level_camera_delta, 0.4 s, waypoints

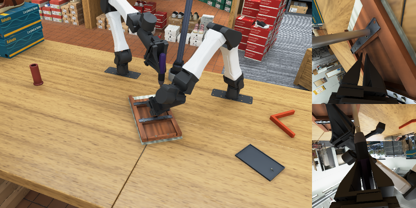R 42 540 984, 50 42 -75, 83 1 56, 27. L 4 690 933, -71 61 36, 41 77 -48, 9. Camera 725, 2 59 81, 100 -3 0

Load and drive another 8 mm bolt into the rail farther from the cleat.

R501501501500500501490 L500501500500500500500
